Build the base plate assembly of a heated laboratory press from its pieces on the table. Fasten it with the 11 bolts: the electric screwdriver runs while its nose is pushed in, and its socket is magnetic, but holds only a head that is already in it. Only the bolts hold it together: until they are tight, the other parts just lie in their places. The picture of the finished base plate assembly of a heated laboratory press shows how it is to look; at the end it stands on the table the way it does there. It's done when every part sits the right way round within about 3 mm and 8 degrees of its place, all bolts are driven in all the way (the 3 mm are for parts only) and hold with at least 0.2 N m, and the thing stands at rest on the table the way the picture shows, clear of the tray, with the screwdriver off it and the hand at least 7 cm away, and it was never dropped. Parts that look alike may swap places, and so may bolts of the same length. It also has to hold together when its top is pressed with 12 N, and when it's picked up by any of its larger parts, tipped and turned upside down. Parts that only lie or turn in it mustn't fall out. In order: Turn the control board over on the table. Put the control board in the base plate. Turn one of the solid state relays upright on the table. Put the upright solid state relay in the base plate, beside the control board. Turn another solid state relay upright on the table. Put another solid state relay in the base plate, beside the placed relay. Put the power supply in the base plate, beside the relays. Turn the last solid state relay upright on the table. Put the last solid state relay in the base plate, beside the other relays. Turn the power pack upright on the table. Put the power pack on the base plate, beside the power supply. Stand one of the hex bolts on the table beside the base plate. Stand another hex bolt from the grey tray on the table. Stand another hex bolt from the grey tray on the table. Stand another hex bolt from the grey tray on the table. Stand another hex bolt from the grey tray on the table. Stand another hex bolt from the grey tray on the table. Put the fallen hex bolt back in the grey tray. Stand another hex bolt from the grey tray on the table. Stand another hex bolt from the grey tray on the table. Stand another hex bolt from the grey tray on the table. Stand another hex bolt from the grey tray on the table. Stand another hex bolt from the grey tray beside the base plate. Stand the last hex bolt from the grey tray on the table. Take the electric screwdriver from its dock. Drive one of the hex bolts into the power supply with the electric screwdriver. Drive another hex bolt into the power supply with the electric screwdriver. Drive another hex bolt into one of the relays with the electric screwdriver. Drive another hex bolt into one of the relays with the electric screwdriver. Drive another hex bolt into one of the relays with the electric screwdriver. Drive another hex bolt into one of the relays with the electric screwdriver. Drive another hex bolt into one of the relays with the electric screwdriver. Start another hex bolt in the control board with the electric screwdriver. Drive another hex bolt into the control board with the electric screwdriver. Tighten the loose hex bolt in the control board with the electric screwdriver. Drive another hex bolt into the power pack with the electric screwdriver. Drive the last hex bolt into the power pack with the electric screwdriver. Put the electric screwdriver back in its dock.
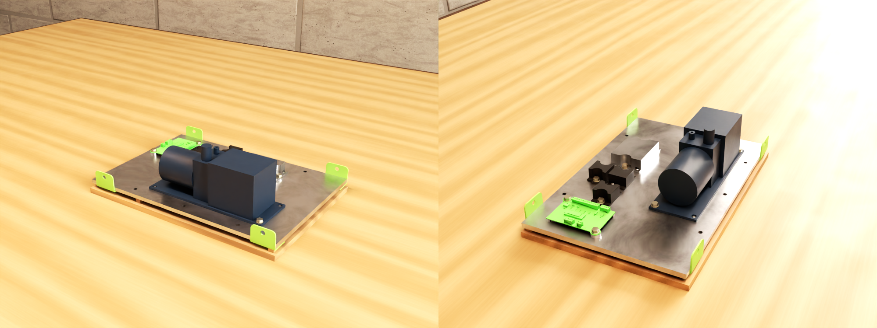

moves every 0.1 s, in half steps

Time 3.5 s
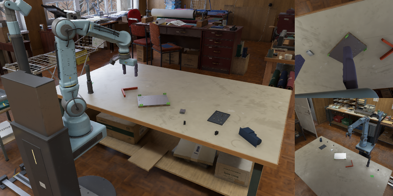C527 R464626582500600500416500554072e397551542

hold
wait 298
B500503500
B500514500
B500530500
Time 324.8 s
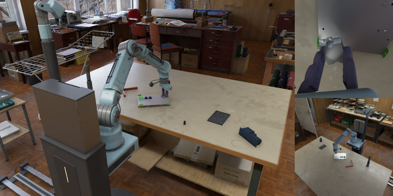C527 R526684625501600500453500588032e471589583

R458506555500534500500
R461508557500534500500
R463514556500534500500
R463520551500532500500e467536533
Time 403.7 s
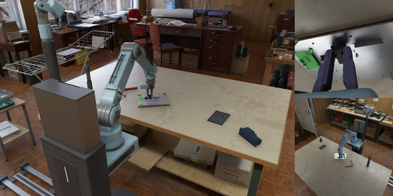C527 R503692643500600499600500508016e474592585

R500506500
R500506500
R500506500
R500506500
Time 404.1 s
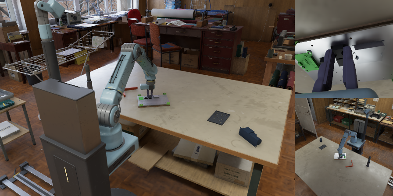C527 R503693643500600499600500508016e474593585

R500506500
R500508500498500501500
hold
R500500500500500500500
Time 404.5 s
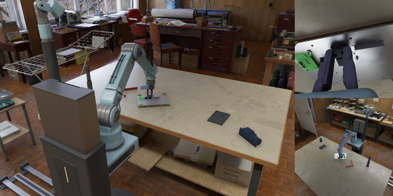C527 R503693643499600499600501508016e474593585

hold
hold
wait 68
R500500500500500500515
R500500500500500500507
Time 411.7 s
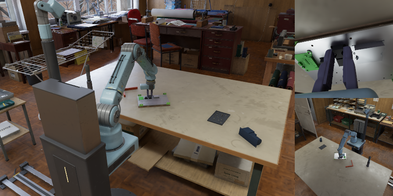C527 R503693643499600499600501508021e474593585

hold
hold
hold
R502500499
R502496499
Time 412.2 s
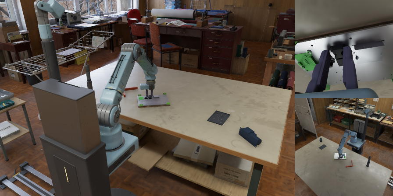C527 R503693643500600499600501508023e474593585

R502482499
R503468501
R502464499
R500470500
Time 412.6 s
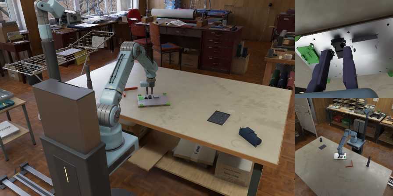C527 R504689643500600499600500508023e473590583

R500482500
hold
R500500500
hold
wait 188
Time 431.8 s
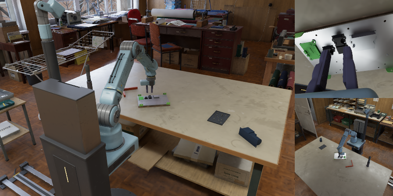C527 R504686643499600499600501508023e473589583

B500494500
B500483500
B500470500
B500457500
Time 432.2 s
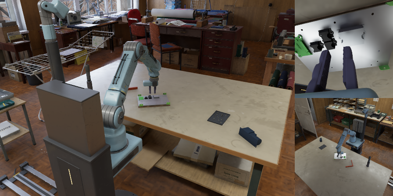C527 R511686638500600499600500508023e479589579

B500448500
B500442500
B501441500
B501440501
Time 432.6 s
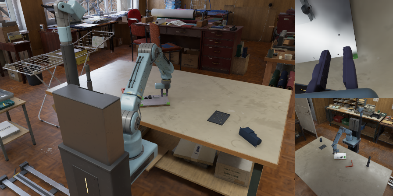C527 R533686624499600499600501508023e499589566

B500444500
B500451500
B500460500
B500471500
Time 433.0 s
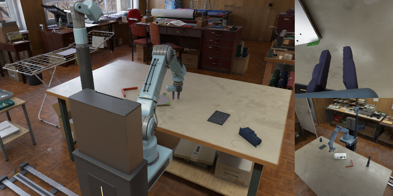C527 R550685613499600499600501508023e518589553

B500483500
hold
hold
hold
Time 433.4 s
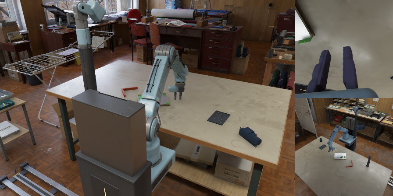C527 R552686611499600499600501509023e521589551

hold
hold
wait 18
R501500497500500500504
R510500488
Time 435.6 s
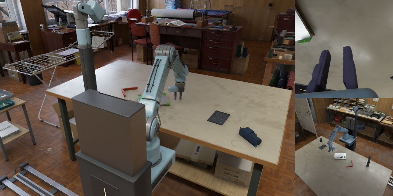C527 R552686611499600499600501508024e521589551

R524498477500498500500
R540498458500496500500
R554496444500496500504
R562494435500496500500
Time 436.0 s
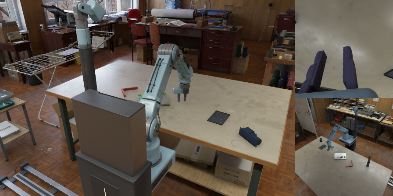C527 R560685603500600499599501511030e526586547

R564496430500494500504
R562496431500494500500
R563496433500496500504
R564496435500496500500e541490460
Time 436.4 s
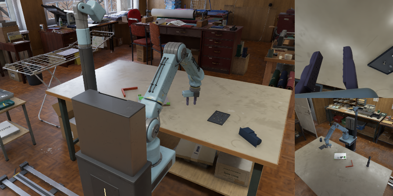C527 R574684588500600499599501515037e533583538

R567494431500494500504
R564496430
R562496431500496500505
R564496428500494500500
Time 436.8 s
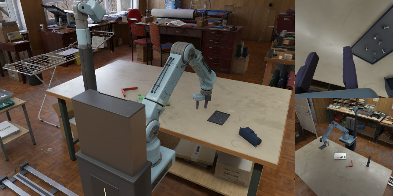C527 R588683572500600500598500518045e542581529

R564496430500494500504
R563496433500496500500
R566496430500496500504
R566496430500494500500e540506458
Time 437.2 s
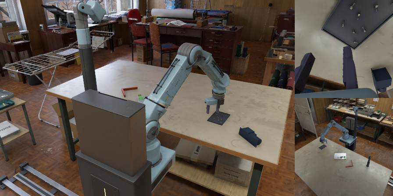C527 R602682557499600500597501522051e549581521

R565496432500494500500
R564498430500496500500
R564498430499496498500
R565498432499496498500
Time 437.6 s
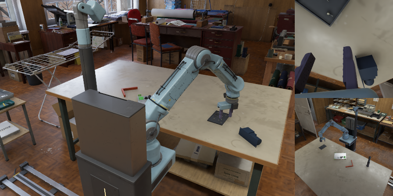C527 R617682541500600500596500526052e557583512

R567496431500494500505
R565496432500494500500
R563496433500496500500e538522457
R561496433500496500500
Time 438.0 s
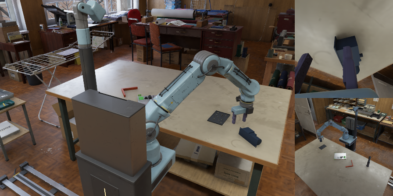C527 R631680526500600500595500530057e565587503

R555498440500496500497
R541498455
R526500472500498500500
R510500488
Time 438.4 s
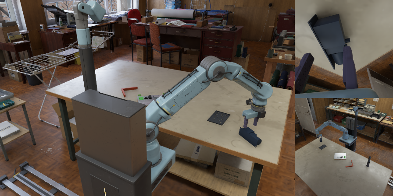C527 R640680516499600500595501533054e570591498

R503500497
hold
hold
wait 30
R500502500
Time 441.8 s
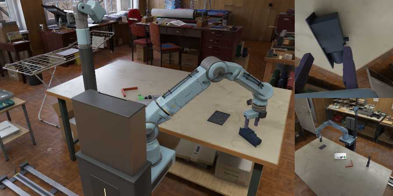C527 R641680516499600500595500533054e570592498

R500508500
R500518500
R500530500499498503500
R500538500
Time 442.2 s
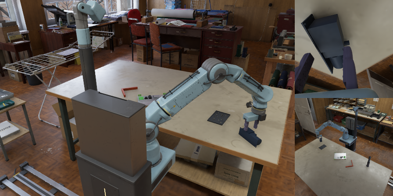C527 R641685516498600500594502533054e572594498

R502542499497500503500
R499542498498500505500
R500536500
R500528500
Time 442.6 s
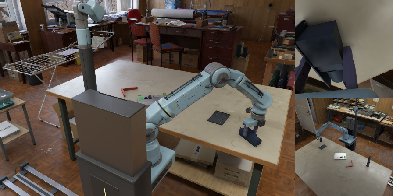C527 R641694515496600499594504533054e575599499

R500516500
R498510501
hold
R500502500
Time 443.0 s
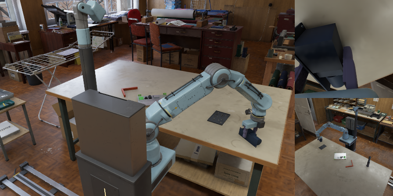C527 R640696515496600499594504533054e576600500

hold
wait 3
R500500500500500500503
hold
R498500501500500500491
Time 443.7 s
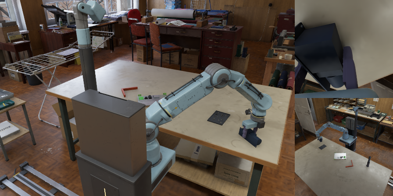C527 R640696515496600499594504533057e576600500

R497500499
R497498499
hold
R498500501
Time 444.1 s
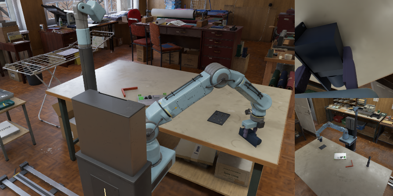C527 R640695515496600499594504533049e576600499

R500500500500500500490
R500500500
hold
hold
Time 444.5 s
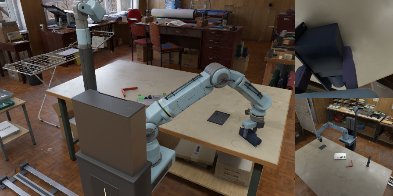C527 R640695515496600498594504533048e576600499

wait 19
R500498500
R500494500500502500500
R501490502500506500500
R499482504500514500500
R499478509500522500500
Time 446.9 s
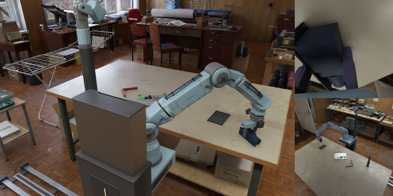C527 R640695516496600499596504526048e575599500

R499478509498530501500
R499476509499534503500
R500478511499534503500
R498484511499534503500e497500510
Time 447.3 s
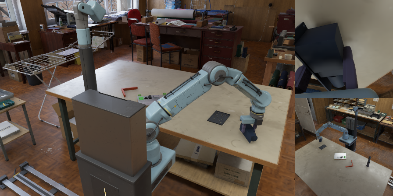C527 R640692518496600500600504501048e574598503

R497492510499534503500
R497492510499534503500
R498490511499534503500
R498490511499534503500
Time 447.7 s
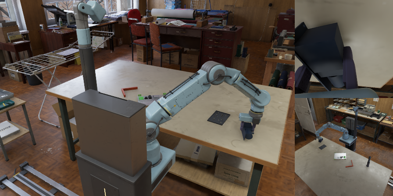C527 R640692521496600501597504474048e573599506

R497492510501534502500
R498494511501534502500
R499494509501534502500
R498494511501532502500
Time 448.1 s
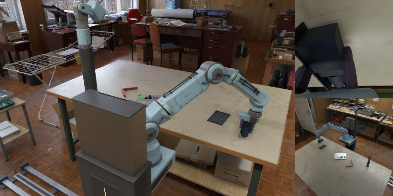C527 R640693523497600502586504450048e572600509

R497496510501532502500
R496498508501526502500
R498498505501518502500
R498494501501508502500
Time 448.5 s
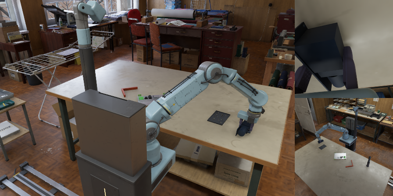C527 R639694525497600502577504436048e572601512

hold
R497490499501500504500
R498490501
hold
hold
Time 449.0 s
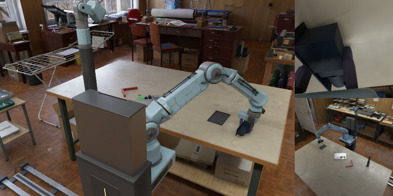C527 R640694525497600502576504435048e572601512

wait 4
R498492501
R497494499503502501500
R497496499
R497498499
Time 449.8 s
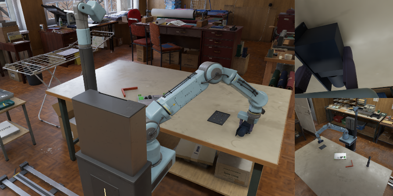C527 R639695525497600503576504435048e572601512

R498498501
R498498501
R498498501
R498502501
R498504501
R500492500
